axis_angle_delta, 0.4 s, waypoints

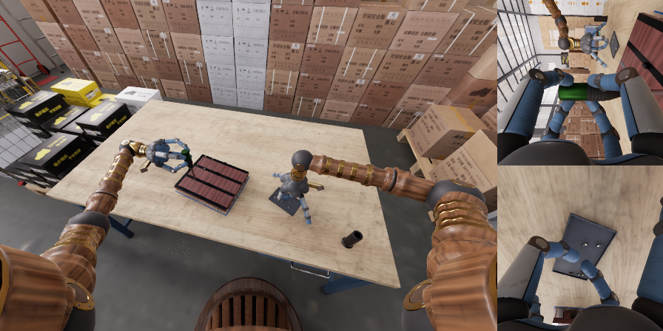R 563 -203 41, 0 0 -100, -44 90 0, 10, tips 0 -15 163, 146 0 158, 0 15 163, -146 0 158. L 673 290 223, -18 -98 -1, -71 13 -69, 40, tips 0 31 177, 30 2 177, -1 -28 177, -29 -1 177. Base. Head 0 50. Camera 114 1 834, 64 0 -77, 0 -100 0

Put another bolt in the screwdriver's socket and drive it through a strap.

right position: -0.8 -0.6 -2.4; rotation: 0.00 -0.02 -1.00 13.6; thumb: 0.0 0.0 0.0; index: 0.0 0.0 0.0; middle: 0.0 0.0 0.0; ring: 0.0 0.0 0.0
left position: 0.0 0.0 0.1; gripper: 2.5; thumb: -0.3 -2.1 -1.1; index: -3.1 -2.0 -1.9; middle: 1.9 3.0 -1.9; ring: 3.0 1.9 -1.9
base: 0.0 0.0 0.0
head: -0.2 0.1
